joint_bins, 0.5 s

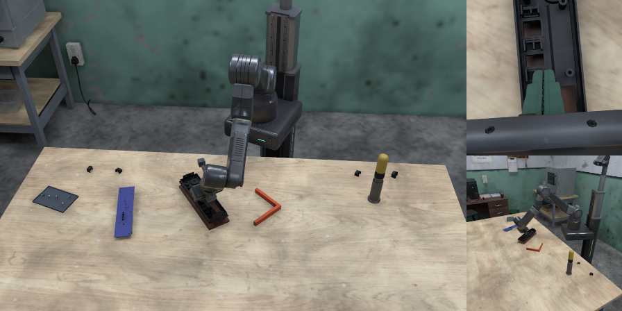R joints -16 62 73 -20 70 150, 586 10 54, -28 -41 -86, -83 55 1, 0. Torso joints 459. Base. Camera 1696 740 1344, -68 -37 -64, -46 89 -2

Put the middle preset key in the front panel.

128 131 127 128 127 128 1 128 128 128 128
